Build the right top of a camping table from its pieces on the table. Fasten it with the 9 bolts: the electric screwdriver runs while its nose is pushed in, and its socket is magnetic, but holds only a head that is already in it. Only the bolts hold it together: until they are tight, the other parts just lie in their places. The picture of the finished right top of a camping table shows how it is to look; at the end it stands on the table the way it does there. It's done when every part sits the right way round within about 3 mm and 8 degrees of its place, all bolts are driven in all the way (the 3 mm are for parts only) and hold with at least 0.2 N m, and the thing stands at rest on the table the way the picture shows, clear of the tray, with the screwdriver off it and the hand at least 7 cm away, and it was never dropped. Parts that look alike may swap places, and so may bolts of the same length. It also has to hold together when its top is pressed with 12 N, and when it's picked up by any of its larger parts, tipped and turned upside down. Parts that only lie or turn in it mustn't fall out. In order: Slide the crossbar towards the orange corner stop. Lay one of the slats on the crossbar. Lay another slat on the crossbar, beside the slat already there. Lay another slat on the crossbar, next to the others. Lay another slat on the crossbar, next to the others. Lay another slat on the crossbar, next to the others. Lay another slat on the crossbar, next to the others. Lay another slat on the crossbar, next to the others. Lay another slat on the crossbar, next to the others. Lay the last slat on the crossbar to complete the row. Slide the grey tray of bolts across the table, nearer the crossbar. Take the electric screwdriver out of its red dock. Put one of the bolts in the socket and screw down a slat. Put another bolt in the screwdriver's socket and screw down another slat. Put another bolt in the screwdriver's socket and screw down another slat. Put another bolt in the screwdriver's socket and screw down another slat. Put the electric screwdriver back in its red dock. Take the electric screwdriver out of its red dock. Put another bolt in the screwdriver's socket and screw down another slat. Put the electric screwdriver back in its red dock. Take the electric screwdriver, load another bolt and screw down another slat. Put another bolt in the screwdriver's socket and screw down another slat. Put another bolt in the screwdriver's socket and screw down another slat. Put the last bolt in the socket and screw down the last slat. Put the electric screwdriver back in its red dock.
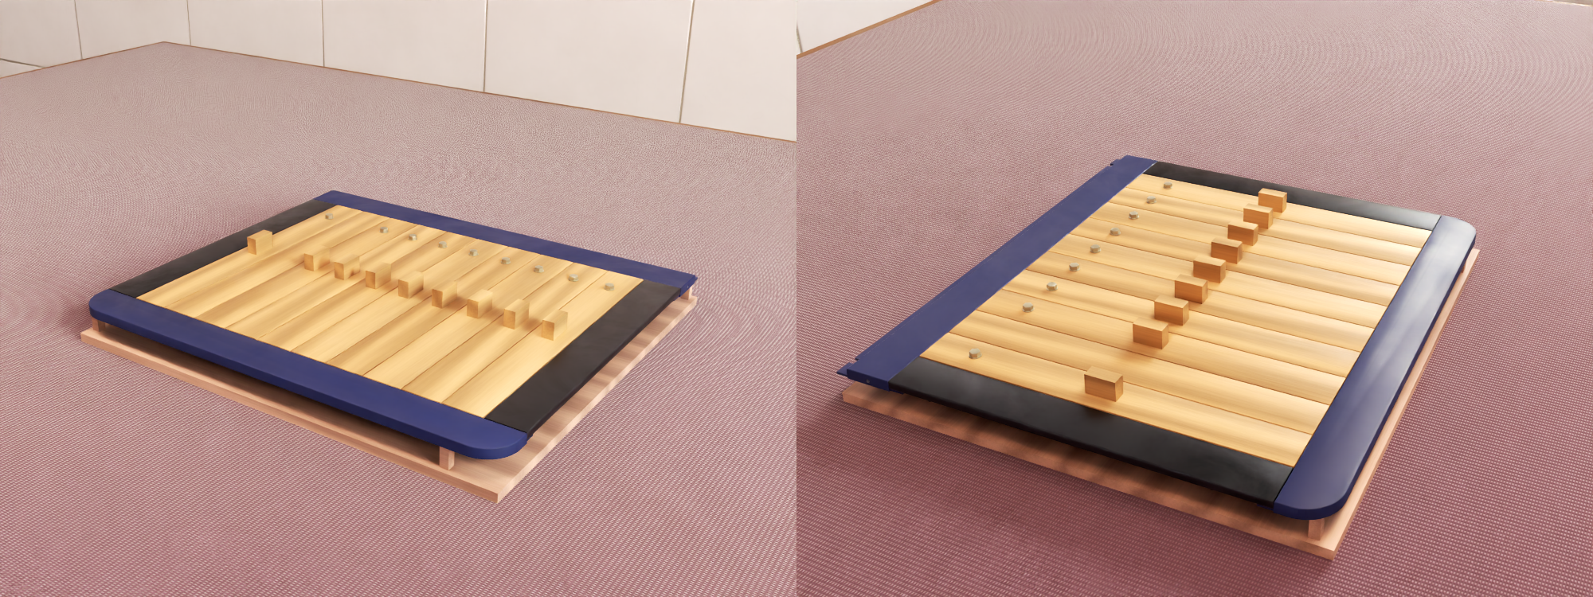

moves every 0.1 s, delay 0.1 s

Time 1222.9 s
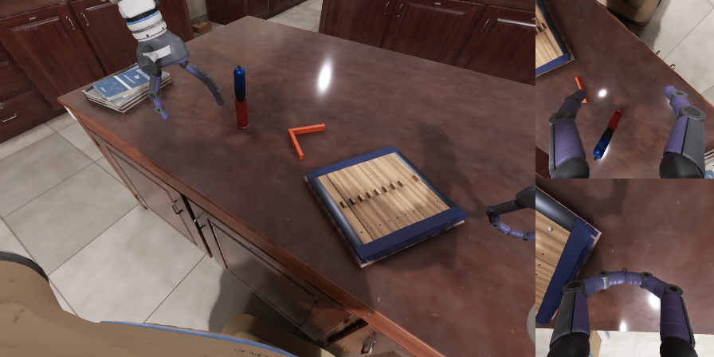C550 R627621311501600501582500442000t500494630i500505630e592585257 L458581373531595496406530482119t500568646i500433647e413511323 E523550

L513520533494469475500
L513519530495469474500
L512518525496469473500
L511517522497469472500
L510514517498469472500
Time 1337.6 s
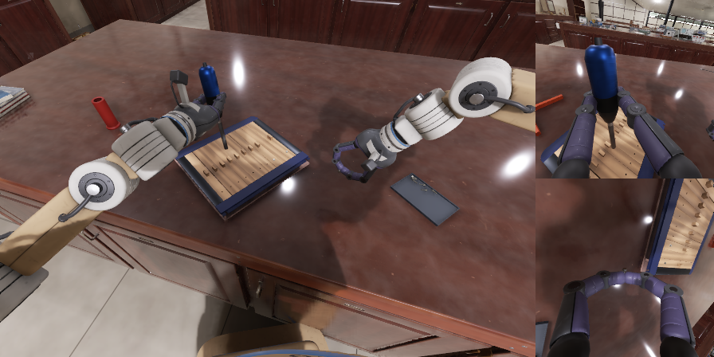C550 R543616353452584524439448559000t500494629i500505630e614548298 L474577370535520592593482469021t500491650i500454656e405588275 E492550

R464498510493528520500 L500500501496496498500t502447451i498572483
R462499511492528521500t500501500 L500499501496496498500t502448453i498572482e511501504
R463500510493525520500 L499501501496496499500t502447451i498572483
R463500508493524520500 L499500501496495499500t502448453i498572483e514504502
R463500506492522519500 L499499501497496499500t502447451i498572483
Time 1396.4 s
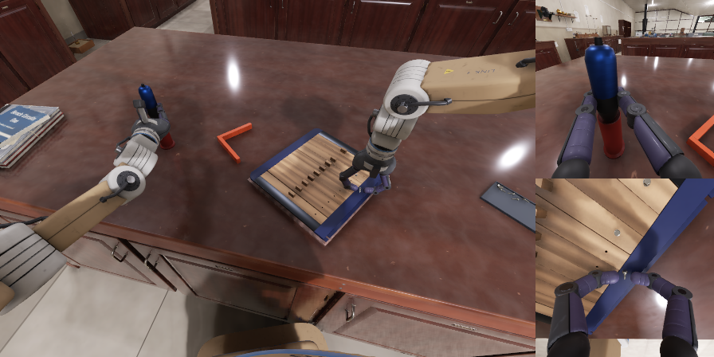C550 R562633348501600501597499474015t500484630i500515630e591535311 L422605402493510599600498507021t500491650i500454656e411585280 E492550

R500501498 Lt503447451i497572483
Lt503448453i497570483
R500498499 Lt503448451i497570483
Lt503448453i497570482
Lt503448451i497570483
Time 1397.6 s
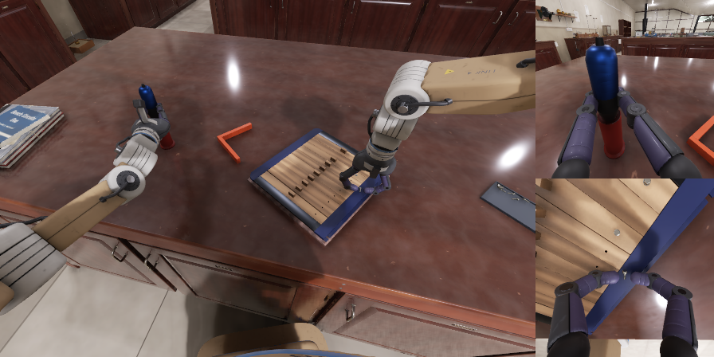C550 R562633348501600501597499474014t500484630i500515630e591536311 L422605402493510599600498507017t500491650i500457657e411585280 E492550

Lt503448451i497569482
Lt503448453i497569482
R500500498t500501499i500497499 Lt503448451i497569482
Rt500503498i500494497 Lt503448453i497569482
Rt500504498i500493497 Lt503448451i497569482
Lt503449454i497569482
R499499499t500503499i500497499 Lt503448452i497569482
R500498499i500497500 L500498498500500500500t503448453i497569482
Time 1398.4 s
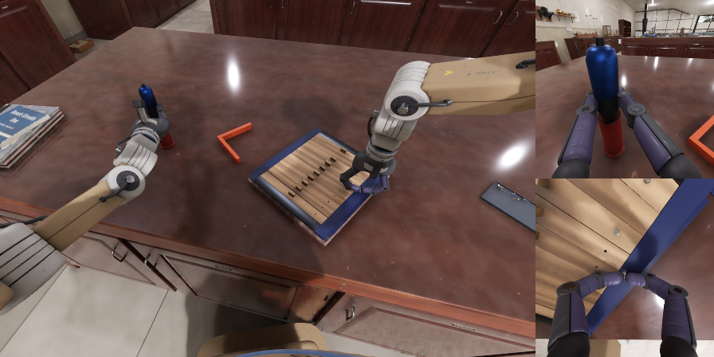C550 R562633348501600501597499474003t500489628i500508627e591536311 L422605402493510599600498507017t500491650i500457657e411585280 E492550

Rt500502500 Lt503448452i497569482
Rt500502500i500498500 Lt503448453i497569482
R500499498 Lt503448452i497569482
Lt503448453i497569482
Rt500496502i500506503 Lt503448452i497569482
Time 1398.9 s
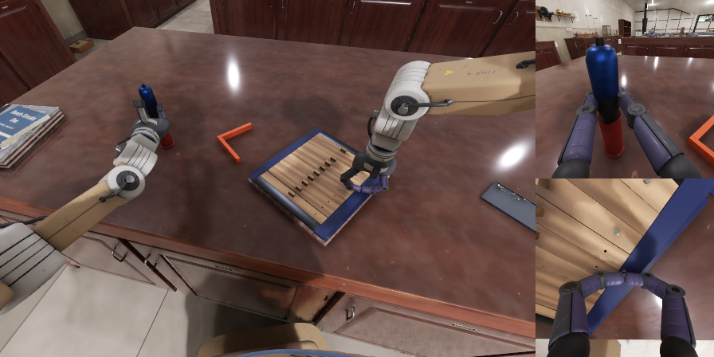C550 R562633348501600501597499474000t500491628i500506627e591536311 L422605402493510599600499507017t500491650i500457657e411585280 E492550

Rt500498502i500504503 Lt503448453i497569482
R500499499 Lt503448452i497569482
R500500499t500504502i500497502 Lt503448453i497569482
Rt500504501 Lt503448452i497569482
Rt500504501i500496501 Lt503448453i497569482
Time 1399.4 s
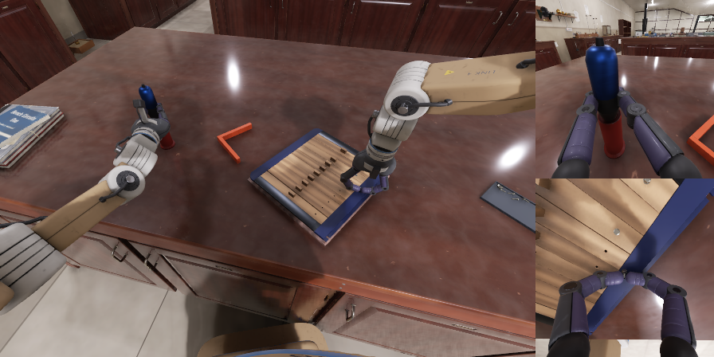C550 R562633348501600501597499474000t500492630i500508630e591536311 L422605402493510599600498507017t500491650i500457657e411585280 E492550

Rt500499500i500499500 Lt503448452i497569482
Rt500501499i500497498 Lt503448453i497569482
R500500498i500496497 Lt503448452i497569482
Rt500502499i500496498 Lt503448453i497569482
Lt503448452i497569482
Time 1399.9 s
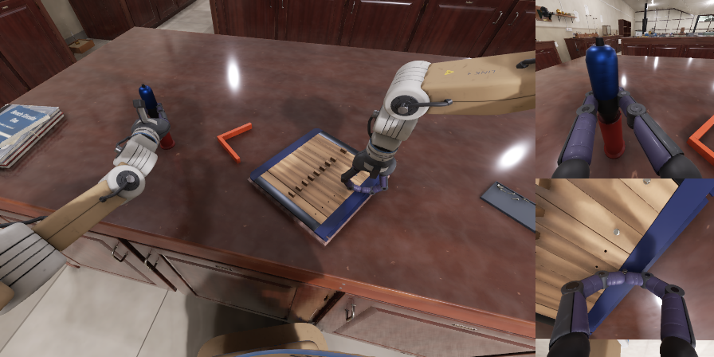C550 R562633348501600501597499474000t500492629i500507629e591536311 L422605402493510599600498507017t500491650i500457657e411585280 E492550

Rt500503499 Lt503448454i497569482
Rt500503498i500495497 Lt503448452i497569482
Lt503448454i497569482
Ri500494497 Lt503448452i497569482
Lt503448453i497569482
Lt503448452i497569482
Lt503448453i497569482
Rt500504498e500511501 Lt503448452i497569482
Rt500507496i500489494 Lt503448453i497569482e503499502
Lt503448452i497569482
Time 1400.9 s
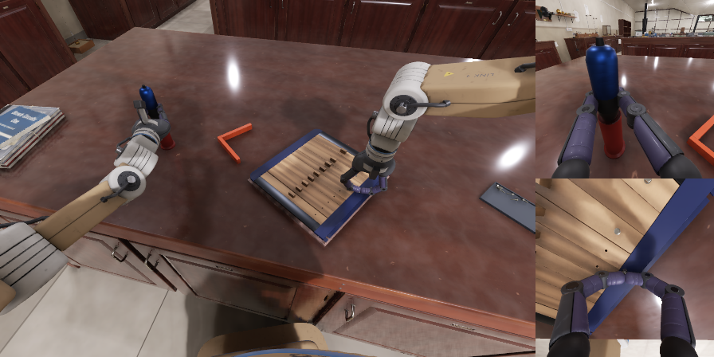C550 R562634348501600501597499474000t500493629i500506629e592539311 L422606402493510599600498507017t500491650i500457657e412585280 E492550

Lt503448453i497569482
R500499499 Lt503448452i497569482
Rt500507496 Lt503448453i497569482
Rt500508495i500488493 Lt503448452i497569482
R500499499i500487492 Lt503448453i497569482
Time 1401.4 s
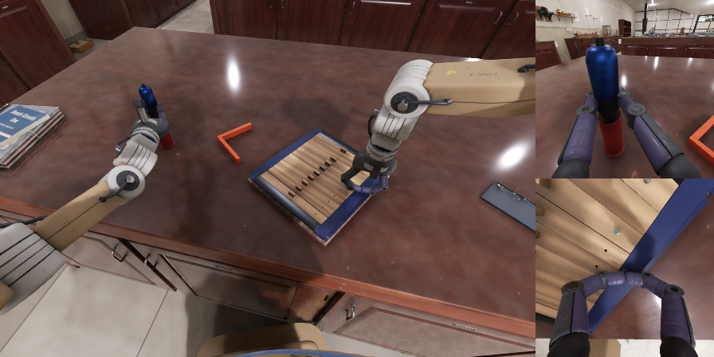C550 R562633348501600501597499474000t500493629i500506629e592539311 L422604402493510599600498507017t500491650i500457657e411585280 E492550

Rt500509495 Lt503448452i497569482
Rt500509494i500486491 Lt503448453i497569482
Rt500510494i500485491 Lt503448452i497569482
R500498499i500484490 Lt503448453i497569482
Rt500510493 Lt503448452i497569482
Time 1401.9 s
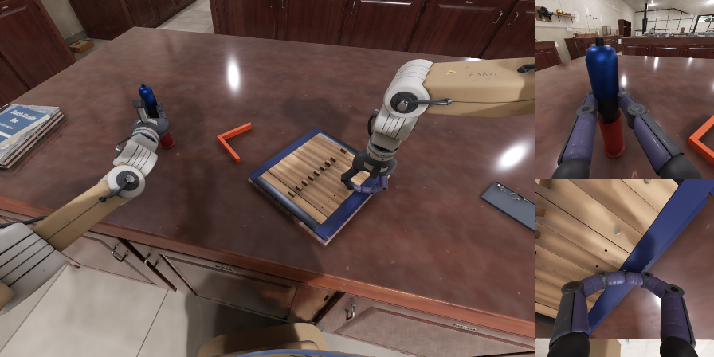C550 R562633348501600501597499474000t500493629i500506630e592538311 L422604402493510599600498507017t500491650i500457657e411585280 E492550

Rt500510493i500483489 Lt503448453i497569482
Rt500511492i500483488 Lt503448452i497569482
Ri500482487 Lt503448453i497569482
Rt500512492i500481487 Lt503448452i497569482
Rt500512491i500481486 Lt503448453i497569482
R500498499i500480486 Lt503448452i497569482
Rt500513490i500479484 Lt503448453i497569482
Lt503448452i497569482
Rt500514489i500478483 Lt503448453i497569482
Lt503448452i497569482
Rt500515489i500477482 Lt503448453i497569482
Rt500515488i500477481 Lt503448452i497569482
Lt503448453i497569482
R500498499 Lt503448452i497569482
Lt503448453i497569482
R500498498 Lt503448452i497569482
R500498498 Lt503448453i497569482
Lt503448452i497569482
Lt503448453i497569482
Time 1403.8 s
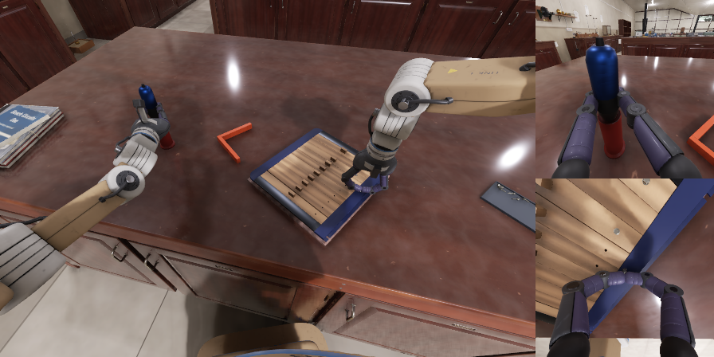C550 R562632348501600501597499474000t500493629i500506630e592538311 L422604402493510599600498507017t500491650i500457657e411585280 E492550

R500498499 Lt503448452i497569482
R500497499 Lt503448453i497569482
R500496498 Lt503448452i497569482
R499495498 Lt503448453i497569482
R499494499 Lt503448452i497569482
R500494499 Lt503448453i497569482
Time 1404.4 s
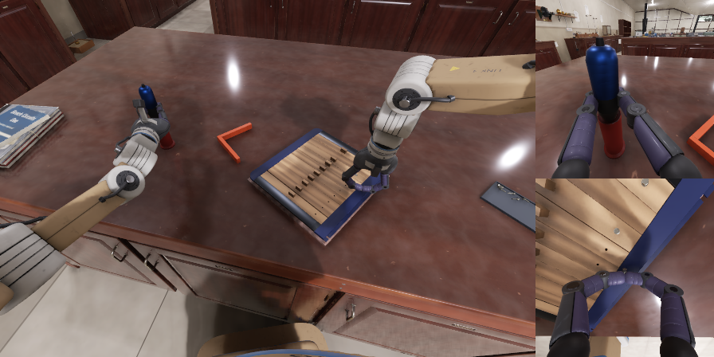C550 R562631348501600501597499474000t500493629i500506630e592537310 L422604402493510599600498507017t500491650i500457657e411585280 E492550

R500493499 Lt503448452i497569482
R500493498 Lt503448453i497569482
R500494498 Lt503448452i497569482
Lt503448453i497569482
Lt503448452i497569482
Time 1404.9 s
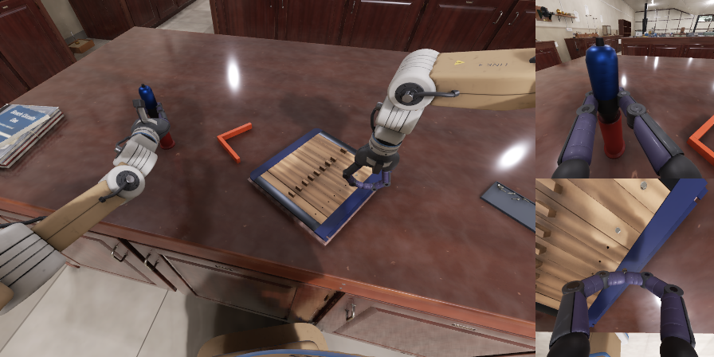C550 R562629348501600501597499474000t500493629i500506630e593536310 L422604402493510599600498507017t500491650i500457657e411585280 E492550

R500498499 Lt503448453i497569482
Lt503448452i497569482
Lt503448453i497569482
Lt503448452i497569482
Lt503448453i497569482
Lt503448452i497569482
Lt503448453i497569482
Lt503448452i497569482
Lt503448453i497569482
Lt503448452i497569482
Lt503448453i497569482
Lt503448452i497569482
Lt503448453i497569482
Lt503448452i497569482
Lt503448453i497569482
Lt503448452i497569482
Lt503448453i497569482
Lt503448452i497569482
Lt503448453i497569482
Lt503448452i497569482
Lt503448453i497569482
Lt503448452i497569482
Lt503448453i497569482
Lt503448452i497569482
Lt503448453i497569482
Lt503448452i497569482
Lt503448453i497569482
R500500499 Lt503448451i497569482
R500503499 Lt503448453i497569482
R500505499 Lt503448451i497569482
R500506499 Lt503448453i497569482
R499505499 Lt503448452i497569482
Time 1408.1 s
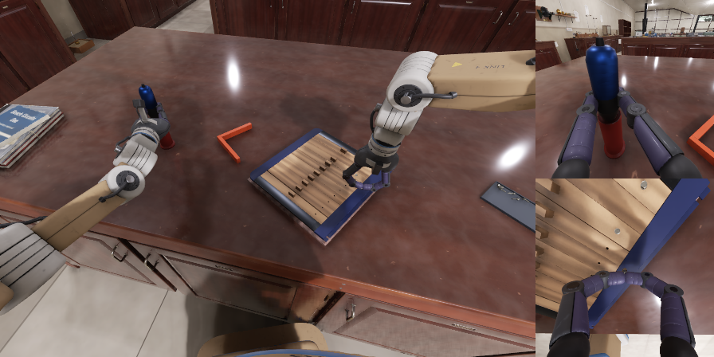C550 R562630348501600501597499474000t500493629i500506630e593537310 L422604402493510599600498507017t500491650i500457657e411585280 E492550

R499504499 Lt503448453i497569482
Lt503448452i497569482
Lt503448453i497569482
Lt503448452i497569482
Lt503448453i497569482
Lt503448452i497569482
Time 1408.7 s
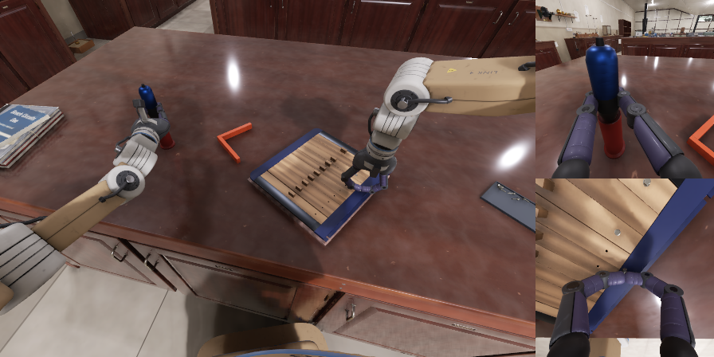C550 R562632348501600501597499474000t500493629i500506630e592538311 L422604402493510599600498507017t500491650i500457657e411585280 E492550

Rt500510493i500483488 Lt503448453i497569482
Rt500502499i500495498 Lt503448452i497569482
Rt500498500i500501500 Lt503448453i497569482
Rt500496500i500504500 Lt503448452i497569482
Rt500493500i500508500 Lt503448453i497569482
Rt500493500i500508500 Lt503448452i497569482
Lt503448453i497569482
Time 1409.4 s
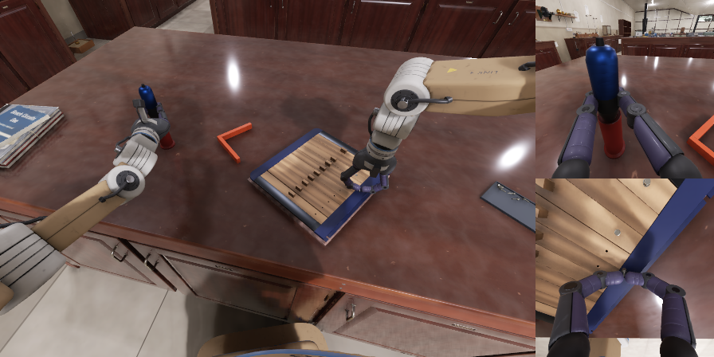C550 R562632348501600501597499474004t500489630i500509630e592538311 L422604402493510599600498507017t500491650i500457657e411585280 E492550

Rt500498500 Lt503448452i497569482
R500498498 Lt503448453i497569482
R500497498 Lt503448452i497569482
R500495499 Lt503448453i497569482
R500493499 Lt503448452i497569482
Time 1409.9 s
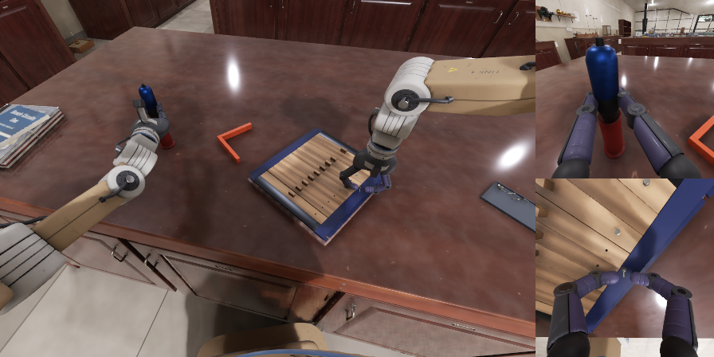C550 R562632348501600501597499474014t500484630i500515630e592538311 L422604402493510599600498507017t500491650i500457657e411585280 E492550

R500493498 Lt503448453i497569482
R500494498 Lt503448452i497569482
R500496499 Lt503448453i497569482
R500497499 Lt503448452i497569482
Lt503448453i497569482
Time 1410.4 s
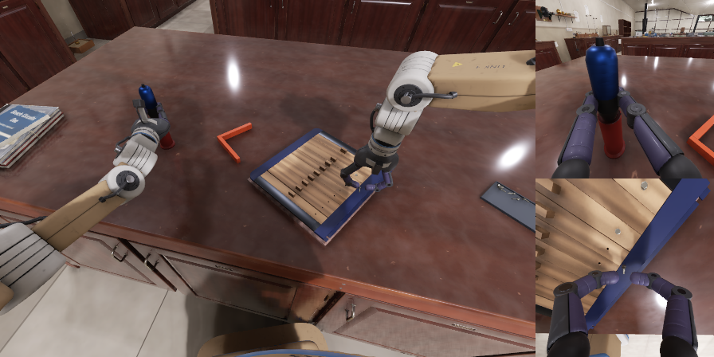C550 R562630348501600501597499474014t500484630i500515630e593537310 L422604402493510599600498507017t500491650i500457657e411585280 E492550

Lt503448452i497569482
Lt503448454i497569482
Lt503448452i497569482
Lt503448454i497569482
Lt503448452i497569482
Lt503448453i497569482
Lt503448452i497569482
Lt503448453i497569482
Lt503448452i497569482
Lt503448453i497569482
Lt503448452i497569482
Lt503448453i497569482
Lt503448452i497569482
Lt503448453i497569482
Lt503448452i497569482
Lt503448453i497569482
Lt503448452i497569482
Lt503448453i497569482
Lt503448452i497569482
Lt503448453i497569482
Lt503448452i497569482
Lt503448453i497569482
Lt503448452i497569482
R500499499 Lt503448453i497569482
R499501500 Lt503448452i497569482
R499502500 Lt503448453i497569482
R499502500 Lt503448452i497569482
R500503499 Lt503448453i497569482
R500504498 Lt503448452i497569482
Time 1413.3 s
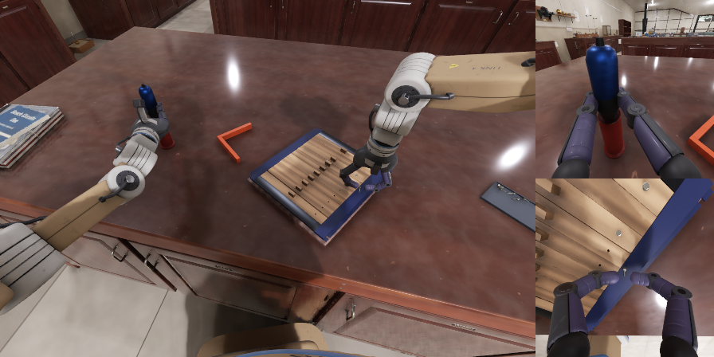C550 R561631348501600501597499474014t500484630i500515630e592538311 L422604402493510599600498507017t500491650i500457657e411585280 E492550

Lt503448453i497569482
R499501499 Lt503448452i497569482
Lt503448453i497569482
R500500499 Lt503448452i497569482
R500500499 Lt503448453i497569482
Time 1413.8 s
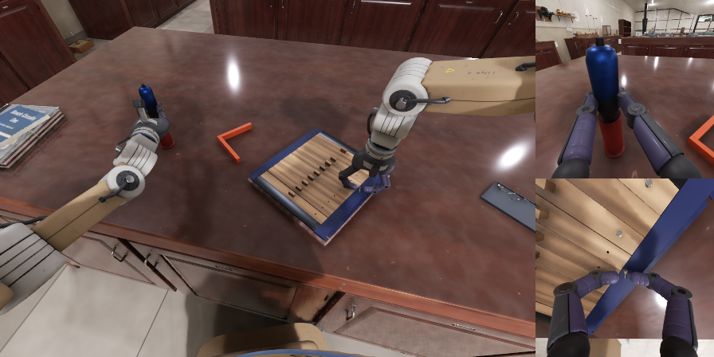C550 R561633348501600501597499474014t500484630i500515630e591538311 L422604402493510599600498507017t500491650i500457657e411585280 E492550

R500501499 Lt503448452i497569482
Lt503448453i497569482
R500501499i500500501 Lt503448452i497569482
R500498499t500500501 Lt502449454i497567484
Lt502450456i498564486
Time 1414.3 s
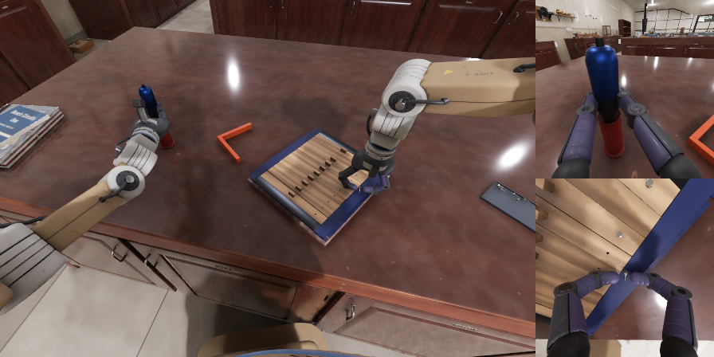C550 R561633349501600501597499474014t500485629i500515630e591539311 L422604402493510599600498507017t500491650i500457657e411585280 E492550

Ri500501501 Lt502449455i498567484
R500499498 Lt502448453i498568483
Lt502449454i498568483
Lt502448453i498568483
Lt502449454i498568483
Lt502448452i498569482
Lt502449454i498569482
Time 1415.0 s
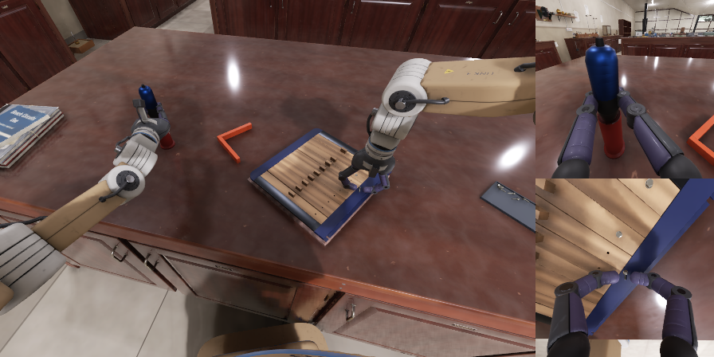C550 R561633349501600501597499474014t500485630i500515631e591539311 L422604402493510599600498507017t500491650i500457657e411585280 E492550

Lt502448453i498569482
Lt502449454i498569482
Lt502448452i498569482
Rt500502499i500497499 Lt502449454i498569482
R500500499t500504498i500494497 Lt502448452i498569482
Rt500505498i500493497 Lt502449454i498569482
Rt500502499i500496498 Lt502448452i498569482
R500498498t500502499i500497499 Lt502449454i498567483
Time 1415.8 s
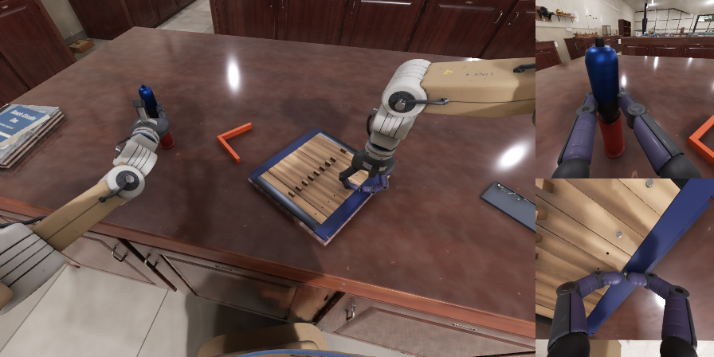C550 R561633349501600501597499474005t500488628i500510628e591539311 L422604401493510599600498507017t500491650i500458657e411585280 E492550

Rt500502499i500497499 Lt502449454i498568482
R500499499t500503500 Lt502448453i498569482
Rt500501501i500499501 Lt502449454i498569482
Rt500502500i500497500 Lt502448453i498569481
Rt500502500 Lt502449454i498569481
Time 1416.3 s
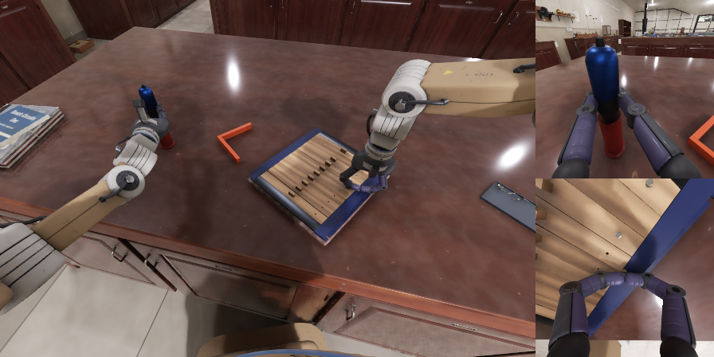C550 R561633349501600501597499474000t500491628i500507628e591539311 L422604402493510599600499507016t500491650i500458657e411585280 E492550

R500500499t500503500i500496499 Lt502448453i498569481
Lt502449454i498569481
Rt500503499 Lt502448453i498569481
Ri500495498 Lt502449454i498569481
Lt502448453i498569481
R501500498 Lt502449454i498569481
Lt502448453i498569481
Lt502449454i498569481
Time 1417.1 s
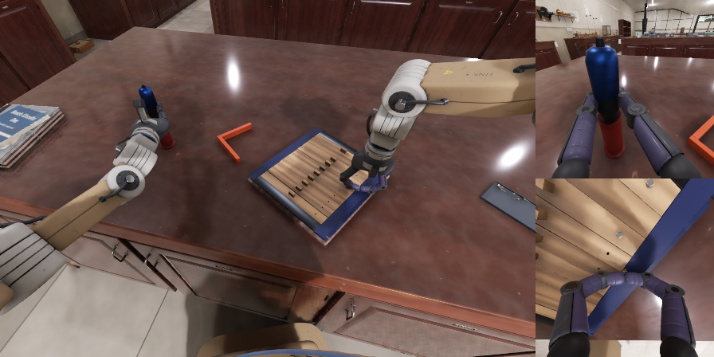C550 R561633349501600501597499474000t500492629i500506629e591539311 L422604402493510599600498507016t500491650i500458657e411585280 E492550

R500499498 Lt502448453i498569481
Lt502449454i498569481
Lt502448453i498569481
Lt502449454i498569481
Re501514500 Lt502448453i498569481
Rt500505497i500492495 Lt502449455i498569481
